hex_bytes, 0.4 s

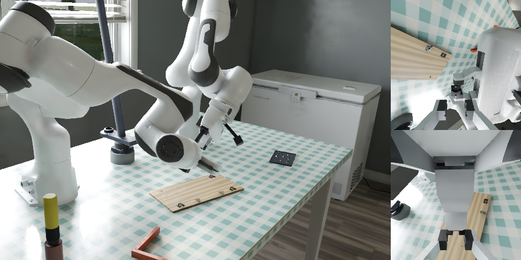R 25 464 1134, 25 42 87, 86 31 -40, 23. L 48 432 1158, -46 79 -41, -19 -54 -82, 25. Camera 635, 2 31 95, 100 -5 0

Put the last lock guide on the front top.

800800800800800800C7980080288E80F7DD806B05
